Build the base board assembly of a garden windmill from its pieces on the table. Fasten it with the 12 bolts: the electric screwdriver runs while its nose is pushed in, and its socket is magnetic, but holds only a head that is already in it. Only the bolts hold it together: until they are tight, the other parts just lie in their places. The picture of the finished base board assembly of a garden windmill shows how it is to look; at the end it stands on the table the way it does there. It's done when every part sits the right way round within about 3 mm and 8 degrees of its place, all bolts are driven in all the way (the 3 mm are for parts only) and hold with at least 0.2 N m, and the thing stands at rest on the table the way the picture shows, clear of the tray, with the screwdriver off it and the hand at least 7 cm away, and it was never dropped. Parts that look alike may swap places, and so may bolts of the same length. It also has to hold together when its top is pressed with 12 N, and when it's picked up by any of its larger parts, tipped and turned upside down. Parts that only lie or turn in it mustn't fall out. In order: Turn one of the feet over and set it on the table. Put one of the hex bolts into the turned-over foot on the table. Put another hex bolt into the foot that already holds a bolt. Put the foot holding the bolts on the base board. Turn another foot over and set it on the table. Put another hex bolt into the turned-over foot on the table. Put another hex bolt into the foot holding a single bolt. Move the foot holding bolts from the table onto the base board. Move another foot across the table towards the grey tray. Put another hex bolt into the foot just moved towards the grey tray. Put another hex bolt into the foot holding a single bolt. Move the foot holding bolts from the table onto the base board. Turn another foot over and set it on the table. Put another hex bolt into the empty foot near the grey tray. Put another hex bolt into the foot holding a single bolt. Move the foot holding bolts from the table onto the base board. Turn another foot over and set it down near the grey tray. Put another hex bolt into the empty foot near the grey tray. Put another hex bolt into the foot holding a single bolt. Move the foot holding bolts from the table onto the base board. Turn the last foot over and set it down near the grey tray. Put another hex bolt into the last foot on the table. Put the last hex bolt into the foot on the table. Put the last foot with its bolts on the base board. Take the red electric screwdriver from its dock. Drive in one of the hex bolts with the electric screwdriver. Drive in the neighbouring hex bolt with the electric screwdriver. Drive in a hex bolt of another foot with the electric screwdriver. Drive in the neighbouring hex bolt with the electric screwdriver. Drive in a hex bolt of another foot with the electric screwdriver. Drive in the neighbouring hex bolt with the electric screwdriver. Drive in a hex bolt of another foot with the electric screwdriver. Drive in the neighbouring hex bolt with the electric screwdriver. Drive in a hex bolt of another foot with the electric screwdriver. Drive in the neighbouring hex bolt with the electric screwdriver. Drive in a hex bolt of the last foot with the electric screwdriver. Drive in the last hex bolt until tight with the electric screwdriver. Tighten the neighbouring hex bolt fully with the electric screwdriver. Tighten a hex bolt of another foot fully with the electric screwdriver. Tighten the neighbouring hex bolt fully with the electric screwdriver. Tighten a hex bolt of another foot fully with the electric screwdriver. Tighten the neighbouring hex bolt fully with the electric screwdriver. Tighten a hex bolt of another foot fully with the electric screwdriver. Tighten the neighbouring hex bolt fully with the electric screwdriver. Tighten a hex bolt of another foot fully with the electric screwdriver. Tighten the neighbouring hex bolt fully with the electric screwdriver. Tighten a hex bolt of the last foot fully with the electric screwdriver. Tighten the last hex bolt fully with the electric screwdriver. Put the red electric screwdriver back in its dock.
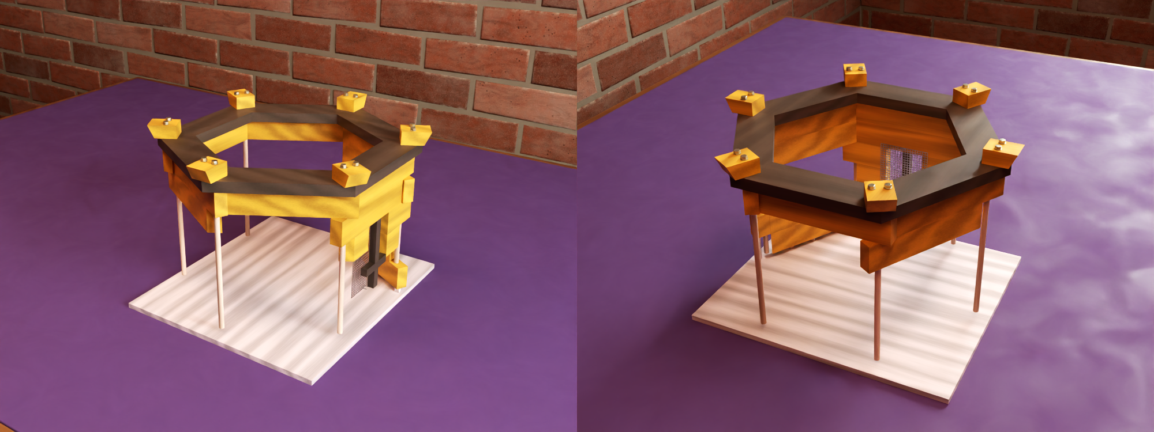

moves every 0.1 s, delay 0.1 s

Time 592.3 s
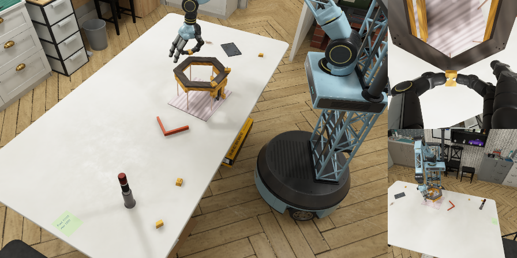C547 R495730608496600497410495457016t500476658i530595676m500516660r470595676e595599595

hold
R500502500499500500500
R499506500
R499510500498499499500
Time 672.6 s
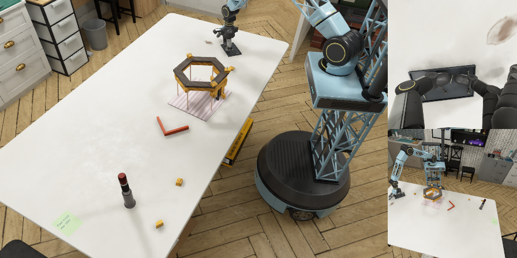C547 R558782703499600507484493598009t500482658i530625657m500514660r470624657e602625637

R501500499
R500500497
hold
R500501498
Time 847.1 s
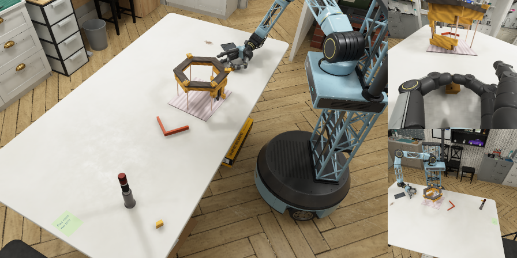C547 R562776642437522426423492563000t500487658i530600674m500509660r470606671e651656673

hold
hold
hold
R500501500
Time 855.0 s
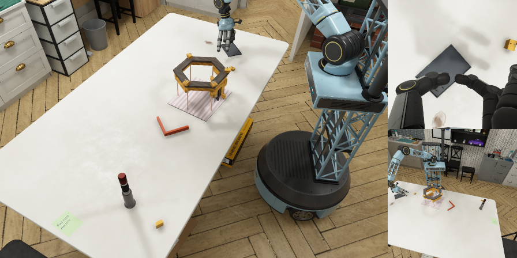C547 R564769699521597486463495407009t500483658i530625657m500515660r470624657e615628648

R504501532505473517500
R504503534504476515500
R504504533502480513500
R502507523501487509500
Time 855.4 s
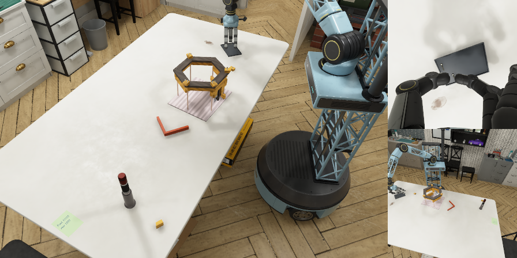C547 R565770711506600496494496400009t500483658i530625657m500515660r470624657e625627653

R501510514
R500508505
hold
hold
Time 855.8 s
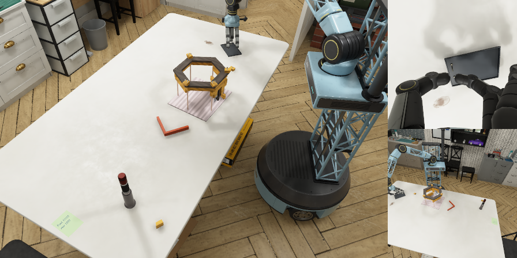C547 R565773716500600496503496400009t500483658i530625657m500515660r470624657e631631657

hold
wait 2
R500500500
hold
R500500500500499500500
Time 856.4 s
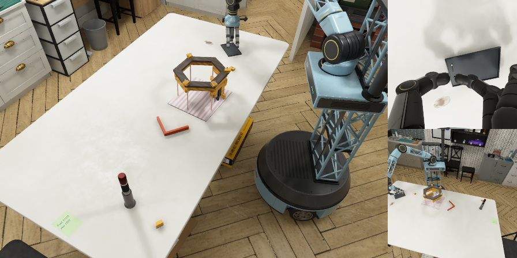C547 R565773717500600497502497400009t500483658i530625657m500515660r470624657e631631657

hold
hold
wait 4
R502502500
R505508499501501500500
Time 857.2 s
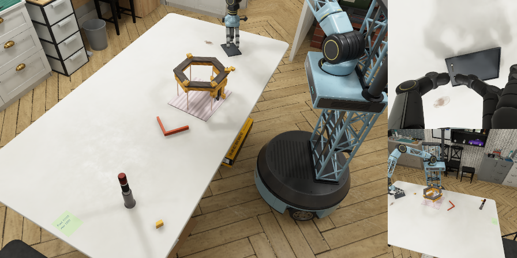C547 R565773717500600497503497400009t500483658i530625657m500515660r470624657e631631658

R507513499
R506514498501501500500
R505513499
R503510499
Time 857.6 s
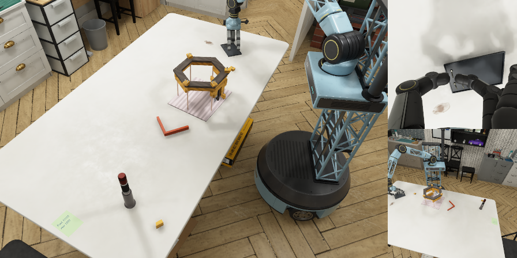C547 R568779716500600498502498400009t500483658i530625657m500515660r470624657e631632658

R501508500500501500500
R500505500
R500504500
R500503500
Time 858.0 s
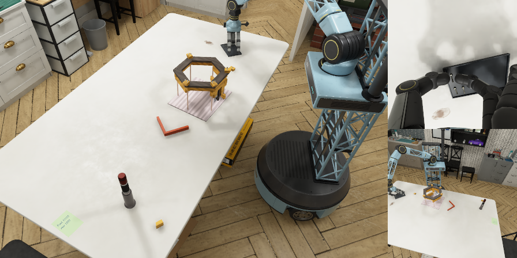C547 R568781716500600498501498400009t500483658i530625657m500515660r470624657e631634659

hold
R500501498
R501500497
R501501496
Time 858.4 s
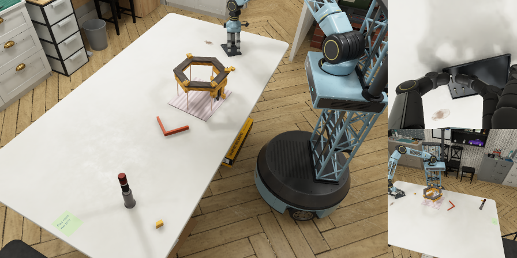C547 R569782716500600498501498400009t500483658i530625657m500515660r470624657e631634659

R500501497
R500501497
R500501497
hold
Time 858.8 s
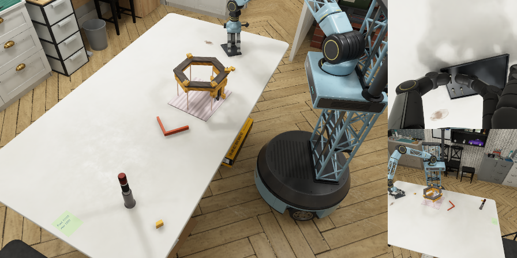C547 R569782715500600498501498400009t500483658i530625657m500515660r470624657e631634659

hold
hold
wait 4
Rt500499500
Rt500503500m500496500
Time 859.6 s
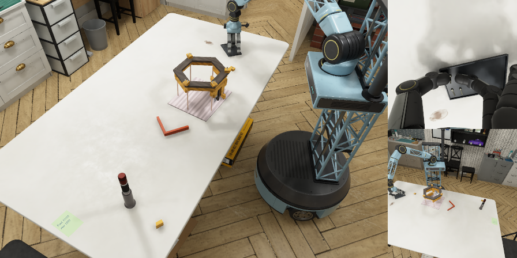C547 R569782714500600498501498400009t500483658i530625657m500515660r470624657e630633659

Rt500505500m500495500
Rm500495500
Rt500504500m500495500
Rt500504500m500496500
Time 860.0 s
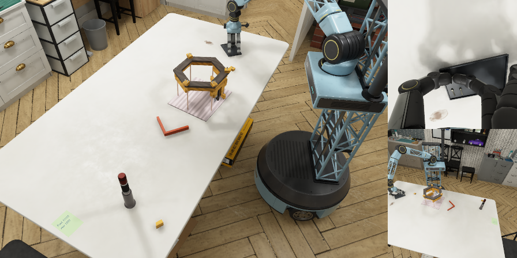C547 R569782714500600498501498400000t500487658i530625657m500510660r470624657e630634659

Rt500500499m500498499
Rt500500498i500495504m500497497r500495504
Ri500493506r500493506
Rt500502498i500493506m500497498r500493506
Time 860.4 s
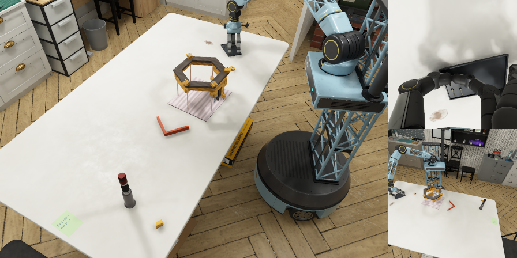C547 R569782714500600498501498400000t500487658i530622659m500509660r470622659e630634659

Rt500503499i500493505m500497499r500493506
Ri500493505r500493505
R500500500501500500500i500493505r500496503
hold
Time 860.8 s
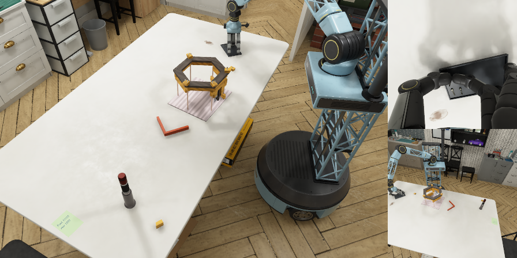C547 R569782714500600498501498400000t500487658i530616664m500509660r470613666e630634659

Rr500498501
hold
Ri500494504m500496498r500497502
R500497500t500503498i500492505m500495498r500495503
R500494500r500493504
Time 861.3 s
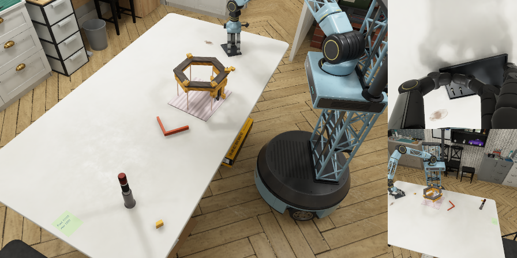C547 R569782714500600498501498400000t500487658i530616664m500509660r470612667e630634659

R500490500t500504498i500492505r500493504
R500488499i500494504r500494504
R500491500i500494504r500495503
Ri500494503
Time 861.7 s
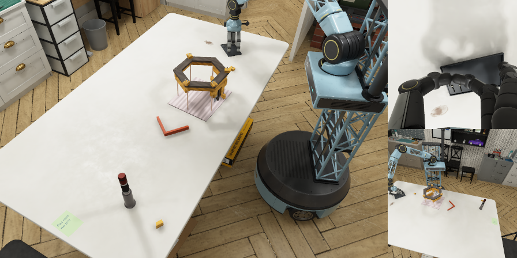C547 R569778714500600499501499400000t500487658i530606670m500509660r470604672e631631657

R500500500i500496502
hold
Ri500499501r500499500
hold
hold
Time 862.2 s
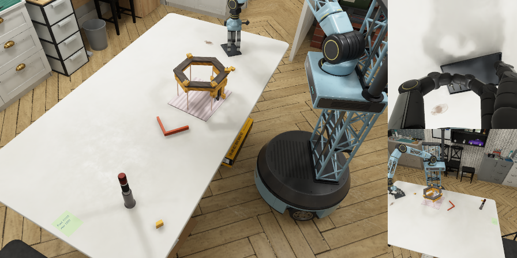C547 R569778714500600499501499400000t500487658i530601673m500509660r470600674e631630657

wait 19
R499496497500501500500
R499491493500503499500
R498488484499508495500
R497488476499514491500
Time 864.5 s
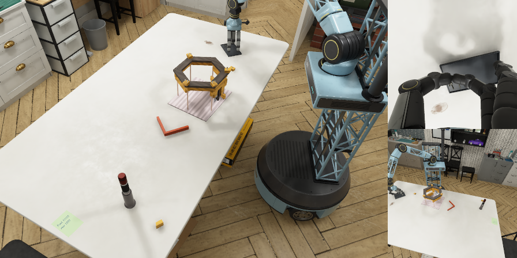C547 R568776713501600499499499400000t500487658i530600674m500509660r470600673e631628656

R495490471498518489500
R494490470497521487500
R495491472495523486500
R495491474494523486500
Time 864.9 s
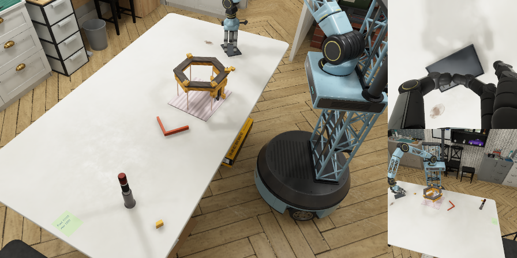C547 R567771702514599494474498403000t500487658i530600674m500509660r470600673e620625648

R497492476493523487500
R497493477492523487500
R497494478491523488500
R498494478490523489500
